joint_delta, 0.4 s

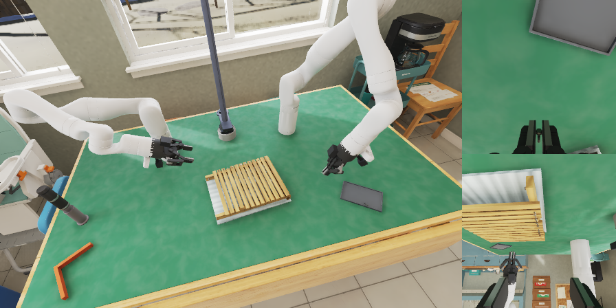R joints -81 70 -86 140 -161 -32 -106, 277 -199 190, 1 87 -50, -100 1 0, 62. L joints -21 36 -6 109 -18 47 -38, 435 350 77, -11 -32 -94, 92 -39 3, 6. Camera 908 -95 795, -69 8 -72, 21 97 -10

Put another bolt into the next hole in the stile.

R500499500500500500499500 L431526392506520526742499
